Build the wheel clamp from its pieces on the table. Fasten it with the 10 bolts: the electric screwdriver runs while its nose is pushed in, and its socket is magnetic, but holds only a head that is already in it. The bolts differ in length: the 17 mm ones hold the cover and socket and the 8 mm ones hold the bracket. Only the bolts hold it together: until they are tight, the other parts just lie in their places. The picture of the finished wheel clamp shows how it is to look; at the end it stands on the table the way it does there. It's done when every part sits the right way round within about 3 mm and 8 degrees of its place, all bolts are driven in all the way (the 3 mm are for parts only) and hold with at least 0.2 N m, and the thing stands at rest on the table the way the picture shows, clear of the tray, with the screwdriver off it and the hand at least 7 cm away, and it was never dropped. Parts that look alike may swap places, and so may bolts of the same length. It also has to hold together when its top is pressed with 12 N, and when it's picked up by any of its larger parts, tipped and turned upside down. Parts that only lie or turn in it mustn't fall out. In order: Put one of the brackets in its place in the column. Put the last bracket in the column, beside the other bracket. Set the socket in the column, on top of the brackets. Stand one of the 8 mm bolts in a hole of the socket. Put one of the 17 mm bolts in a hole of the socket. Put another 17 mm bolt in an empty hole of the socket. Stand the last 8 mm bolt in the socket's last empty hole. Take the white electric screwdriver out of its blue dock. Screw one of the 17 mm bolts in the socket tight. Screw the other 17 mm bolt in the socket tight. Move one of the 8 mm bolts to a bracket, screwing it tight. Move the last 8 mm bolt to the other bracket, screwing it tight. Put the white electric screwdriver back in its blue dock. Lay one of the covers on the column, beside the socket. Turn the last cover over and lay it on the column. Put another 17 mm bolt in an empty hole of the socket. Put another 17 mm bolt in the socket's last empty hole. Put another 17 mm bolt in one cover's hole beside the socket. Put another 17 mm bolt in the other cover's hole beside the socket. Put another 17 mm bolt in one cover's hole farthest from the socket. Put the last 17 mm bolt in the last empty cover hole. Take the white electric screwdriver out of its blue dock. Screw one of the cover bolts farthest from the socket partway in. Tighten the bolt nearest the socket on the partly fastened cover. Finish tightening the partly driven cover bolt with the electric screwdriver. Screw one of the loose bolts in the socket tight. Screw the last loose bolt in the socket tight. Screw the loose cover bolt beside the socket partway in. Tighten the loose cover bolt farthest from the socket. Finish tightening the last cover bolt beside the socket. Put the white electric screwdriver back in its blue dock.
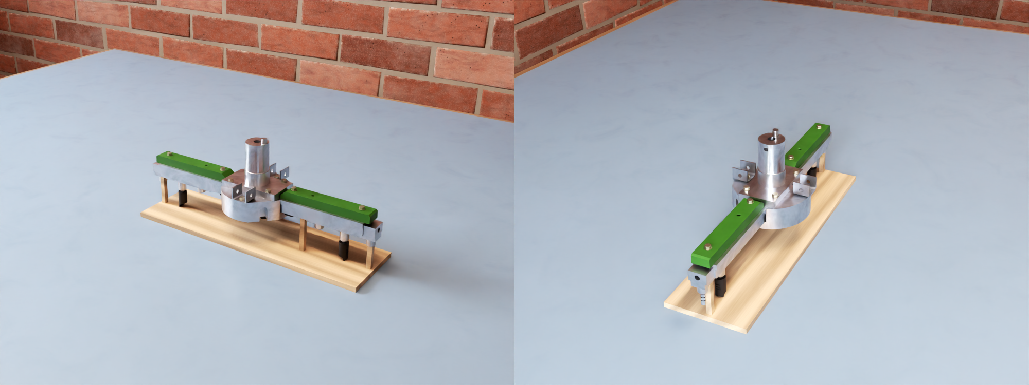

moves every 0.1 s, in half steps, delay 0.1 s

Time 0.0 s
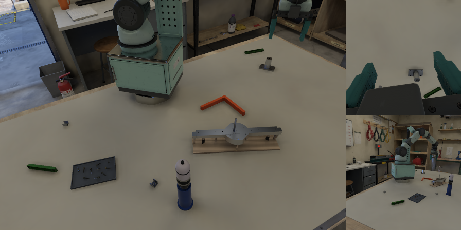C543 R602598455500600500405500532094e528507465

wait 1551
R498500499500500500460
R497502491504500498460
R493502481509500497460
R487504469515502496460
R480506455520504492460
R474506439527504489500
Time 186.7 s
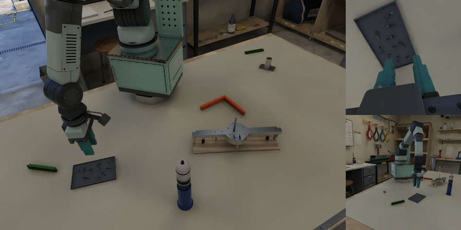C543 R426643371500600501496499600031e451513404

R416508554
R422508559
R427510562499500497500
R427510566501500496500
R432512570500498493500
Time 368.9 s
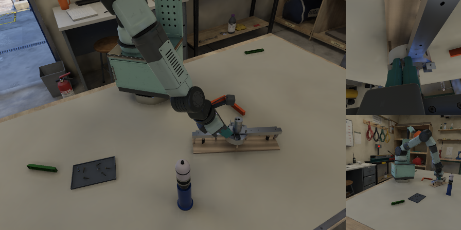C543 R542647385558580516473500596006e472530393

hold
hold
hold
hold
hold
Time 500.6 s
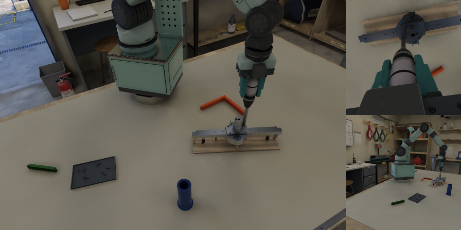C543 R557613394500600499400500500036e508503433

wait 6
R500500500
hold
R502502501
hold
R502502501
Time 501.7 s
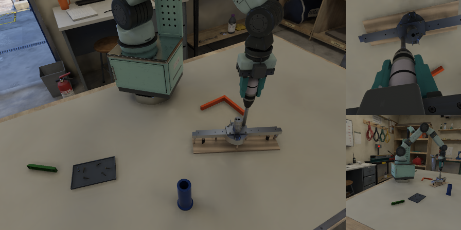C543 R557613394500600499400500500036e508503433

hold
R499502502
hold
R497502501
R497502501
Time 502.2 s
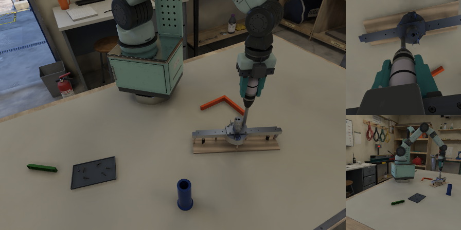C543 R557613394500600499400500500036e508503433

R497502501
R498502499
hold
R499500497
hold
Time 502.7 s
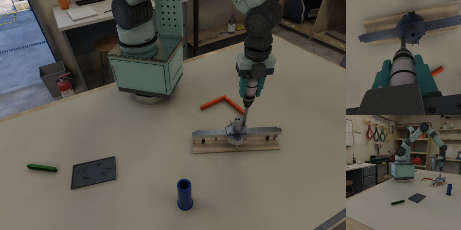C543 R557613394500600499400500500036e507503433

R501502498
hold
R503500499
hold
R503502499
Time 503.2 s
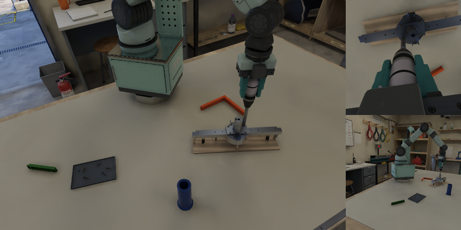C543 R557613394500600499400500500036e508503433

R502502501
R499500502
hold
hold
hold
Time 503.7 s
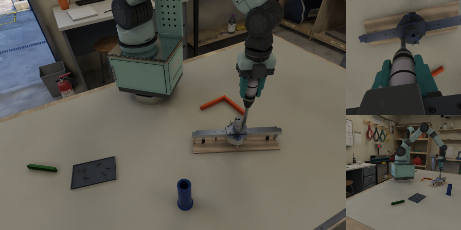C543 R557613394500600499400500500036e508503433

hold
R500498500
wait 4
R500496500
R500492500
R500486500
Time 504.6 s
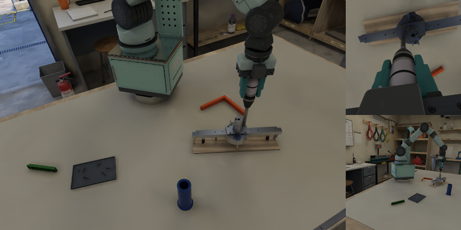C543 R557613394500600499400500500036e508503433

R500482500
R500482500
R500484500
R496484502
R492480504
